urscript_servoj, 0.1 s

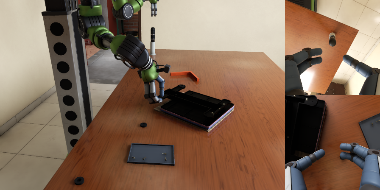R joints 57 -12 103 46 -100 53, 349 -430 110, 34 -10 -93, -38 -92 -4, 34, tips 0 -26 130, 12 25 131, -12 25 131. L joints 49 11 113 -27 -93 -143, 343 604 292, 0 0 -100, -9 100 0, 47, tips 0 33 129, 12 -31 130, -12 -31 130. Torso joints 738. Base. Camera 302 -1240 511, -2 90 -42, 100 2 -2
servoj([0.9961, -0.2089, 1.8022, 0.8057, -1.7432, 0.9242]) # right
rq_move(187) # right
set_thumb([0.000, -0.026, 0.130]) # right
set_index([0.012, 0.025, 0.131]) # right
set_middle([-0.012, 0.025, 0.131]) # right
servoj([0.8609, 0.1872, 1.9680, -0.4793, -1.6189, -2.5022]) # left
rq_move(161) # left
set_thumb([0.000, 0.033, 0.129]) # left
set_index([0.012, -0.031, 0.130]) # left
set_middle([-0.012, -0.031, 0.130]) # left
set_torso([0.738])
set_base([0.000, 0.000, 0.0000])

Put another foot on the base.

servoj([1.0037, -0.1990, 1.7860, 0.6814, -1.7547, 1.1958]) # right
rq_move(186) # right
rq_move(160) # left
set_base([0.000, 0.000, -0.0001])
